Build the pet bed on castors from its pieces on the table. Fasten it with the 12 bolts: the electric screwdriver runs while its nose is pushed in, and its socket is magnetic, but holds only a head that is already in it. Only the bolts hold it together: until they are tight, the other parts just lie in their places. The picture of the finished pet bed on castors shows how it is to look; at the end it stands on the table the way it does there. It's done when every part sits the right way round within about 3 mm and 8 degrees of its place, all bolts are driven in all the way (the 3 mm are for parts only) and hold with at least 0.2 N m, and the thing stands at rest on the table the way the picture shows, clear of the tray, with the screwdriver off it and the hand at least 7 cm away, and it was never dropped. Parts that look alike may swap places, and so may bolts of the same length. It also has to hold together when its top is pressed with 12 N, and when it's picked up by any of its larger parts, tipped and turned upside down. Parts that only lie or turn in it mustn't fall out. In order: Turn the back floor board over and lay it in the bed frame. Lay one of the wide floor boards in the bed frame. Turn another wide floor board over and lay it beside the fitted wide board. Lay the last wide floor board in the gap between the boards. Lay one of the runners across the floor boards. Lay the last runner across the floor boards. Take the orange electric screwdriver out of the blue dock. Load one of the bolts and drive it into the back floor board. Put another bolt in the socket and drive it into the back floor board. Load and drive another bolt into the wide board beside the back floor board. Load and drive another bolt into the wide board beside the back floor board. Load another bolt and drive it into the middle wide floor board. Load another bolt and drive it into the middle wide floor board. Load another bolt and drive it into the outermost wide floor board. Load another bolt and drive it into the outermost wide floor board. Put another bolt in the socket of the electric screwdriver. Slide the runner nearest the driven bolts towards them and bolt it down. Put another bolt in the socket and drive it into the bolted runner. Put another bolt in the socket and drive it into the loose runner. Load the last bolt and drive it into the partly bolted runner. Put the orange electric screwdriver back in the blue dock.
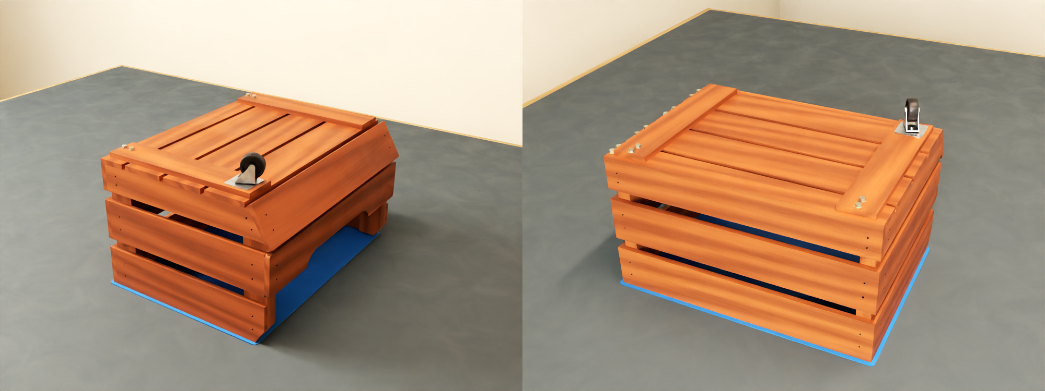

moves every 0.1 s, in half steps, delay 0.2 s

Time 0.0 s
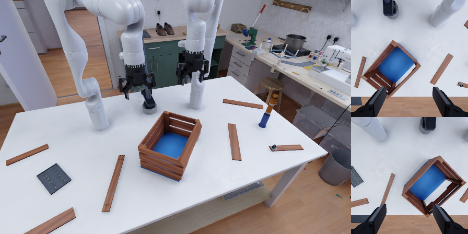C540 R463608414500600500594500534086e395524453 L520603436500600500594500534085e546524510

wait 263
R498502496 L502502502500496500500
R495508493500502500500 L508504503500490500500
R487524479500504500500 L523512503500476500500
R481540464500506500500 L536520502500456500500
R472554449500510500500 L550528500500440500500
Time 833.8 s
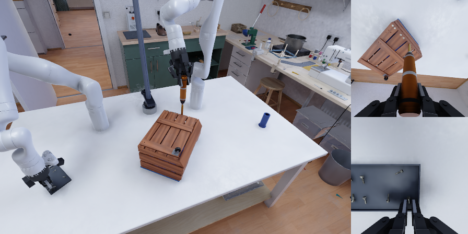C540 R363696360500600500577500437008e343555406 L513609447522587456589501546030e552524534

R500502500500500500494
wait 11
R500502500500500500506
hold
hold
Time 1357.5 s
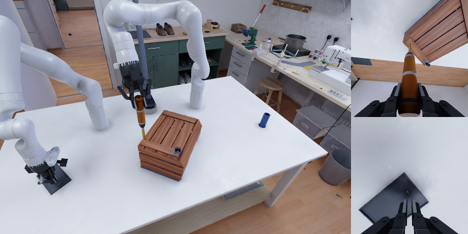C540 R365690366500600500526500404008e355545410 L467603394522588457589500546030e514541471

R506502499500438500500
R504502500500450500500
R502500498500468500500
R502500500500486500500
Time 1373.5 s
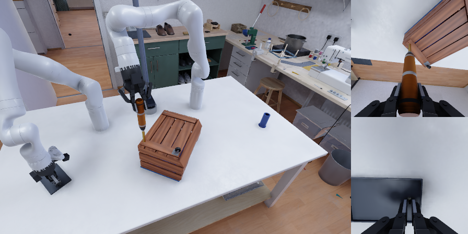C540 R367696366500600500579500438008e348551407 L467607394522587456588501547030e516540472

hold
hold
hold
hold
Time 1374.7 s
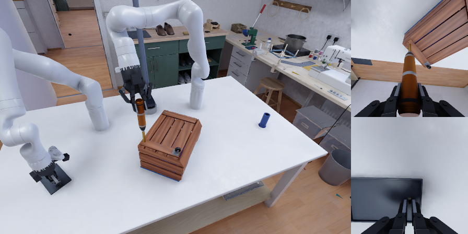C540 R367696366500600500579500438008e348551407 L467608394522587456588501547030e516540472

hold
hold
hold
hold
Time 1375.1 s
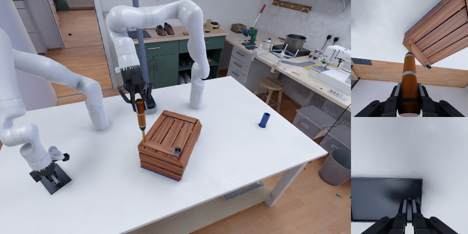C540 R367696366500600500579500438008e348551407 L468608394522587456588501547030e516540472

hold
hold
hold
hold
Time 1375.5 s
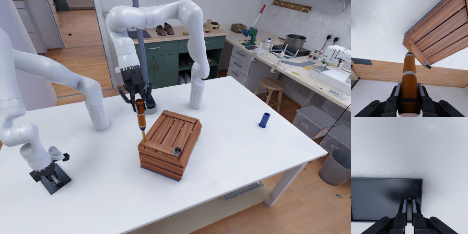C540 R367696366500600500579500438008e348551407 L467608394522587456588501547030e516540472

R500502500500502500495
hold
R500502500500500500500
hold
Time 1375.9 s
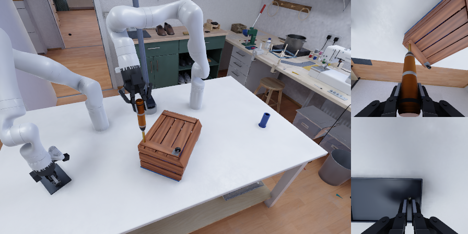C540 R367696366500600500578500438002e348551407 L467608394522587456588501547030e516540472

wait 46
R500502500500500500503
hold
hold
hold
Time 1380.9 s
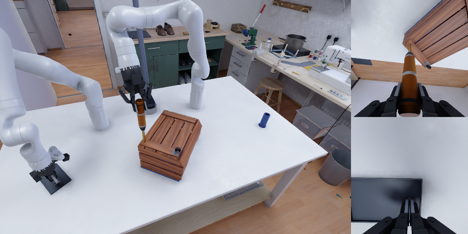C540 R367696366500600500578500438002e348551407 L467608394522587456588501547030e516540472

hold
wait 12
R500502500500500500495
hold
hold
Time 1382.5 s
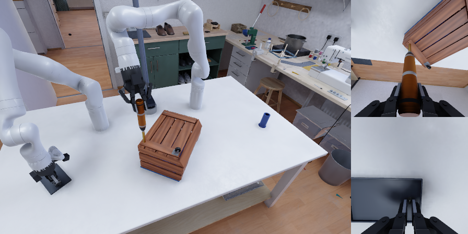C540 R367696366500600500578500438008e348551407 L467608394522587456588501547030e516540472

hold
hold
hold
hold
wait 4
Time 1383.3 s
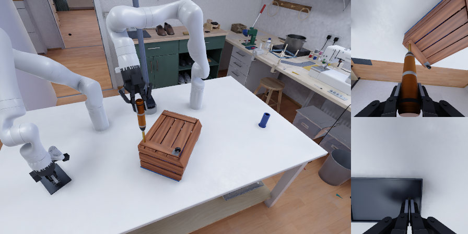C540 R367696366500600500578500438002e348551407 L468608394522587456588501547030e516540472

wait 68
L500510500
hold
hold
hold
hold
hold
hold
hold
L500512500
hold
L498512500
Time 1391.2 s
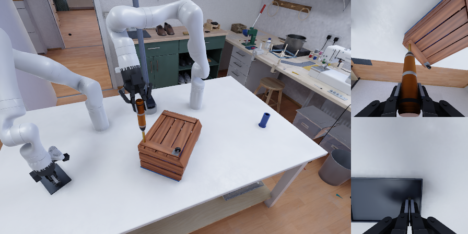C540 R367696366500600500578500438002e348551407 L468608394522587456589501547030e516540472

hold
L498512502
hold
hold
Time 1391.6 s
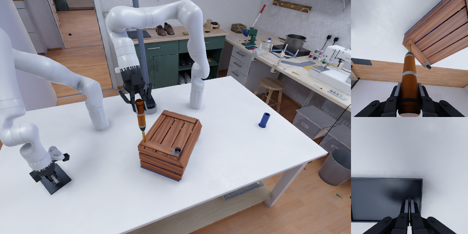C540 R367696366500600500578500438002e348551407 L467608394522587456588501547030e515540472

L500512502
hold
hold
hold
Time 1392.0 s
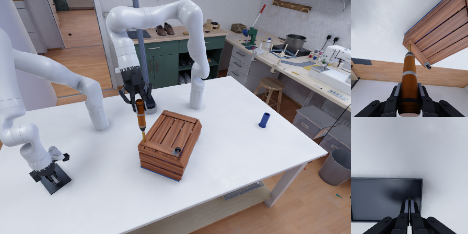C540 R367696366500600500578500438002e348551407 L467608394522587456588501547030e516540472

L502512502
hold
L502512502
hold
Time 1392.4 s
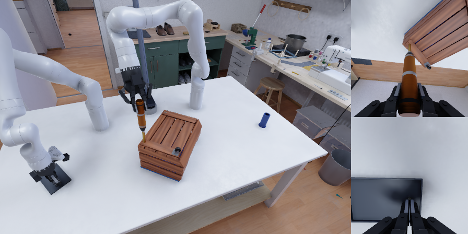C540 R367696366500600500578500438002e348551407 L468608394522587456588502547030e516539472

hold
hold
hold
hold
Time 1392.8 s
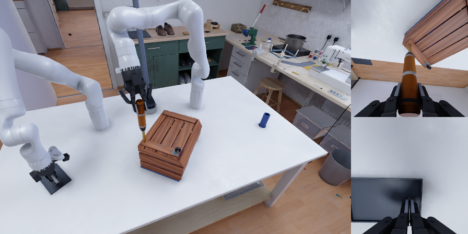C540 R367696366500600500578500438002e348551407 L468608394522587456588502547030e516539472

hold
hold
hold
hold
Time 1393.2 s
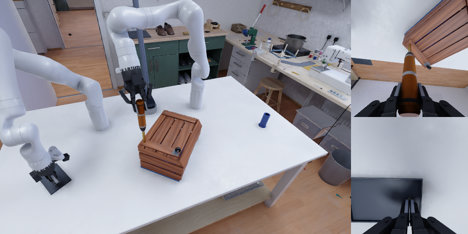C540 R367696366500600500578500438002e348551407 L468608394522587456588502547030e516539472

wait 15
R500502500500500500503
hold
hold
hold
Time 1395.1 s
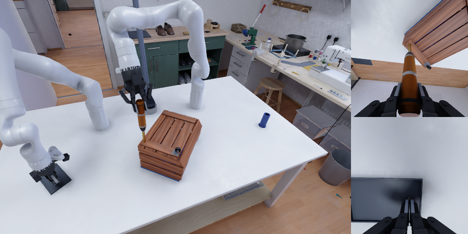C540 R367696366500600500578500438006e348551407 L468608394522587456588502547030e516539472

R500502500
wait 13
R500498500
R500494500
R500484500
R500476500
R500476500
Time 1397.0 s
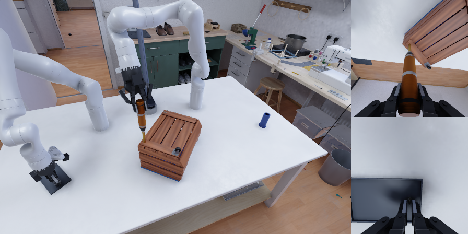C540 R367695366500600500578500438008e348551407 L468608394522587456588502547030e516539472

R500480502
R500488500
hold
hold
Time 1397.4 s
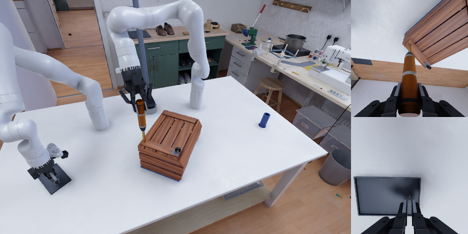C540 R367691366500600500578500438008e348548411 L468608394522587456588502547030e516539472

R500500500
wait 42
R500504500
R498512498500502500500
R498518498500504500500
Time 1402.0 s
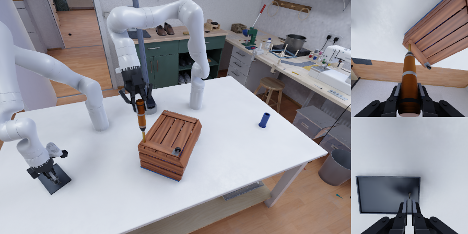C540 R367690366500600500578500438008e348548411 L468608394522587456588502547030e516539472

R498518496500506500500
R500516496
R500512498
R502508500
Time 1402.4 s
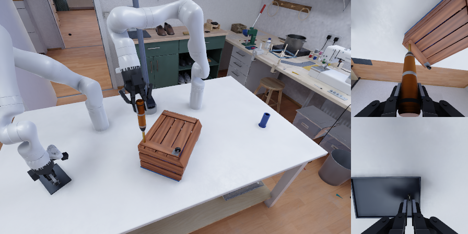C540 R366694365500600500576500435008e348550408 L468608394522587456588502547030e516539472

R502504502
R502504502
R498504502
hold
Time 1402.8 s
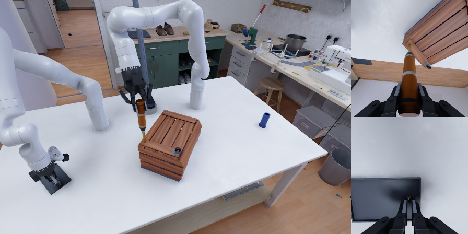C540 R367695365500600500576500435008e348551407 L468608394522587456588502547030e516539472

hold
hold
hold
hold
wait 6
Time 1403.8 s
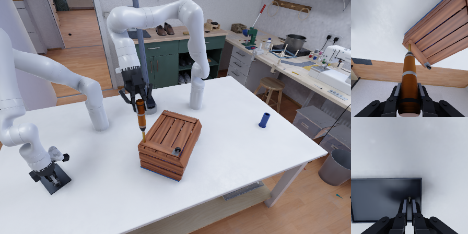C540 R366696365500600500576500435008e348551407 L468608394522587456588502547030e516539472

R500500500500500500492
hold
hold
hold
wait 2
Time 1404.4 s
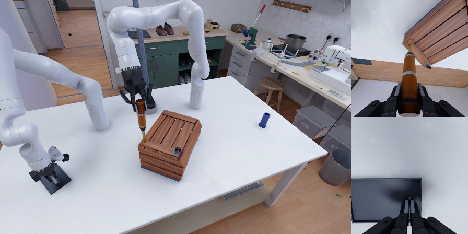C540 R366695365500600500576500435002e348551407 L468608394522587456588502547030e516539472

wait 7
R500500500500500500506
hold
hold
hold
hold
